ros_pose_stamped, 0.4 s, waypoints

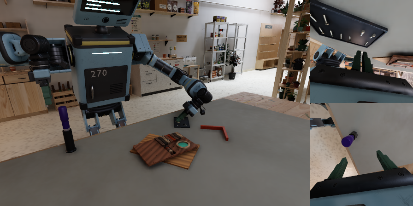R 338 -331 282, 0 0 -100, 100 -7 0, 85. L 408 301 45, -39 -62 -69, 85 -53 0, 6. Base. Camera 1143 -336 472, -80 51 -31, 55 83 -3
right_pose: {position: {x: 0.3379, y: -0.3307, z: 0.2822}, orientation: {x: -0.732, y: -0.681, z: 0.001, w: 0.001}}
right_gripper: {position: 0.0852}
left_pose: {position: {x: 0.4081, y: 0.3013, z: 0.0451}, orientation: {x: 0.803, y: 0.446, z: -0.347, w: 0.190}}
left_gripper: {position: 0.0062}
base: {forward: 0.0000, left: 0.0000, turn_left: 0.000}

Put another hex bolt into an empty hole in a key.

right_pose: {position: {x: 0.3378, y: -0.3308, z: 0.2819}, orientation: {x: -0.732, y: -0.681, z: 0.001, w: 0.001}}
left_pose: {position: {x: 0.4396, y: 0.2249, z: 0.0849}, orientation: {x: 0.862, y: 0.478, z: -0.147, w: 0.080}}
left_gripper: {position: 0.0002}
base: {forward: 0.0000, left: 0.0001, turn_left: 0.000}
